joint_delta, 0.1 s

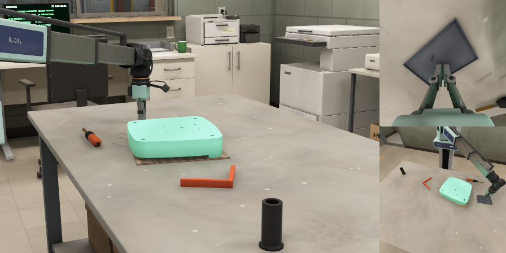R joints -44 80 231 231 -1 -81 -105, 707 622 25, 0 0 -100, -52 -86 0, 2. Torso joints 675. Base. Camera 43 -1250 473, 40 88 -23, 91 -42 -1

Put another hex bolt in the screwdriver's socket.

R498510497497532468555498
